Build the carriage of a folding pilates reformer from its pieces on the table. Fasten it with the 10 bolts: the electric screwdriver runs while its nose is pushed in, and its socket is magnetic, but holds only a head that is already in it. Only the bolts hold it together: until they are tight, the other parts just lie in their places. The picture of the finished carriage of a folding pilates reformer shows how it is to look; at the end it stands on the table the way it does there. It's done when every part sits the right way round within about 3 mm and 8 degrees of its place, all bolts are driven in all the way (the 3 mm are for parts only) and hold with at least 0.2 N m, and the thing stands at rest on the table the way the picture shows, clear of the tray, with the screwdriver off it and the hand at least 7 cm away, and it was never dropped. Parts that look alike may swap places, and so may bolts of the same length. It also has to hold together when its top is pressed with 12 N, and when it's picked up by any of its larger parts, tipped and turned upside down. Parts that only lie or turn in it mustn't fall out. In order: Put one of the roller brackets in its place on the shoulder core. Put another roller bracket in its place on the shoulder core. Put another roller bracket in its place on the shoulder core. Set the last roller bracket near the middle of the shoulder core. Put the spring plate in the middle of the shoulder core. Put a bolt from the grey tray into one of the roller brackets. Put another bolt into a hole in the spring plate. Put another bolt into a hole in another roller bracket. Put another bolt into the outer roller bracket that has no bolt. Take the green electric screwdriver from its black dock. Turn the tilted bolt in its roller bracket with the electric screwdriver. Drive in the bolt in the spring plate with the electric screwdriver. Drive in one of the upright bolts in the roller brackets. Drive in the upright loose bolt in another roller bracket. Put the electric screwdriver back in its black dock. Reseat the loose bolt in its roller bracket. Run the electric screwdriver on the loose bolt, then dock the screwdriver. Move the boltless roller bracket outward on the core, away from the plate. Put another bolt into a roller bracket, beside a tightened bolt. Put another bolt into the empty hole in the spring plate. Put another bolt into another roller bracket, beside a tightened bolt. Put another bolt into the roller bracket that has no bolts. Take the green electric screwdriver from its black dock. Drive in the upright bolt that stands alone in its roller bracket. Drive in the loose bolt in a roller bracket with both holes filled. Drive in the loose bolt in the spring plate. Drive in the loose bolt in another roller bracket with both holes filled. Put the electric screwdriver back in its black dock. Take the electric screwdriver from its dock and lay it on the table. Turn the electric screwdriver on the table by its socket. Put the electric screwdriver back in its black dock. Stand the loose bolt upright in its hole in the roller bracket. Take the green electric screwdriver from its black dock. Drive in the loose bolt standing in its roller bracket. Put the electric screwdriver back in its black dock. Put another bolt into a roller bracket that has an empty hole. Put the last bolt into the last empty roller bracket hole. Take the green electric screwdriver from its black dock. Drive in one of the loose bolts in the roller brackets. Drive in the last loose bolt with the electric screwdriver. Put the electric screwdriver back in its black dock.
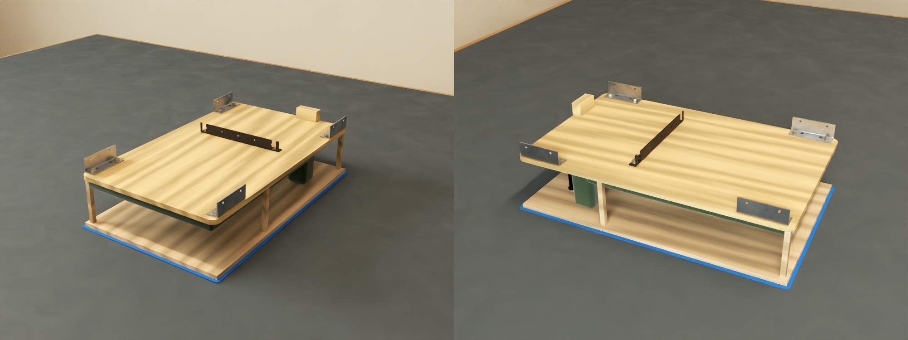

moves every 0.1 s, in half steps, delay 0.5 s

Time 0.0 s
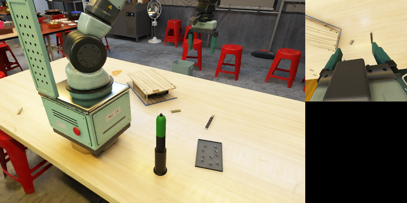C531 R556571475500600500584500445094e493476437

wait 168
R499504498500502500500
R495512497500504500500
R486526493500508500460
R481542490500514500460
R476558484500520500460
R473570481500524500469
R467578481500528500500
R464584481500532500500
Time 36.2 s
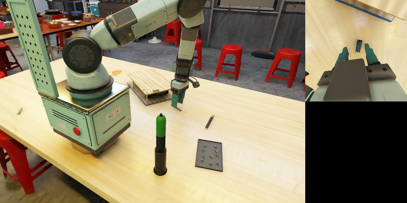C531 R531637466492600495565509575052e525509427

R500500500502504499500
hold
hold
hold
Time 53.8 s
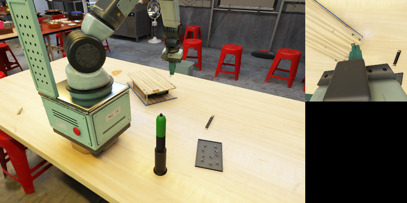C531 R526607495505598518596500474000e502484440

R498512507489462499500
R497514508490462501500
R495516507492464499500
R497520505492470499500
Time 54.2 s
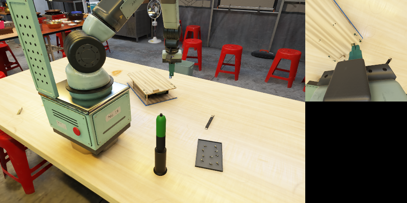C531 R525610497503599511600497500000e505488442

R497522505493474501500
R498524504496480501500
R498520501497488500500
R498516501
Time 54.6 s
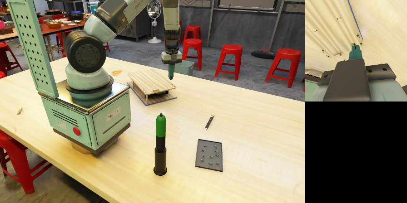C531 R524613498501600504596498527000e508493444

R500510500
R500506500500500500500
hold
hold
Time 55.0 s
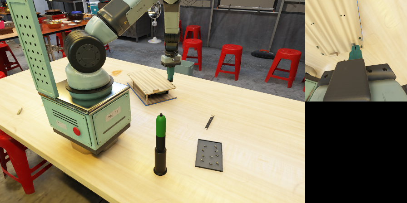C531 R524618499500600500591500541000e510497447

hold
hold
hold
hold
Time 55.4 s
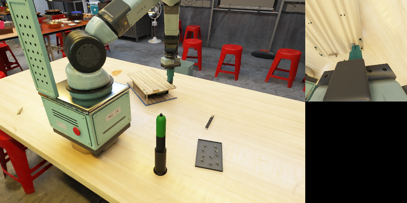C531 R524619499500600500591500542000e510498448

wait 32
R505500503
R512500508
R522504513
R529508515
R523514511
R511520506
R503522503
R501518502
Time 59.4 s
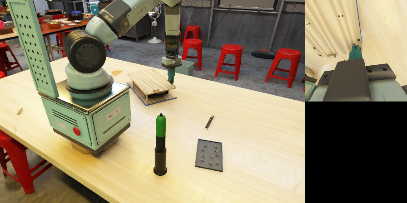C531 R526619501500600500591500541000e511500448

R500514500
R500510500
R499508498
hold
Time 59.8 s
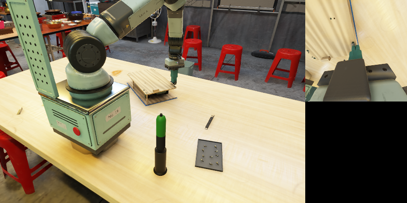C531 R529623502500600500591500542000e513504450

hold
hold
R502502499
R503502500
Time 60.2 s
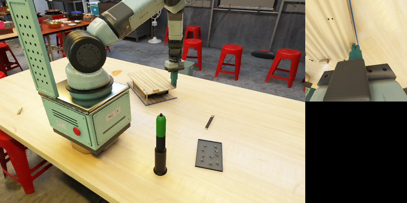C531 R529625502500600500591500542000e514505450

hold
hold
R501502502
R501504502
R500504500
hold
R502502499
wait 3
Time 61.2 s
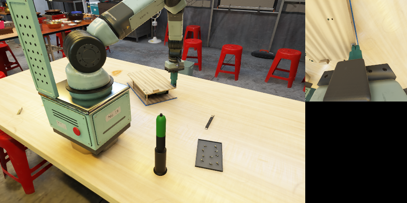C531 R529626502500600500591500542000e514506451

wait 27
R502502499500498500514
R500502500500498500507
R500500500
hold
R500498500500500500508
R500500500
hold
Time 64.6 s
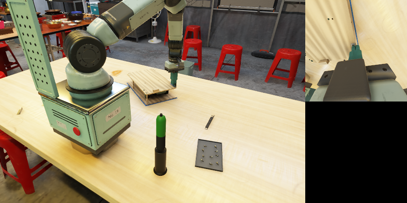C531 R529626502500600500591500542006e514506450

hold
R500500500500500500508
R500496500
R502490499500500500524
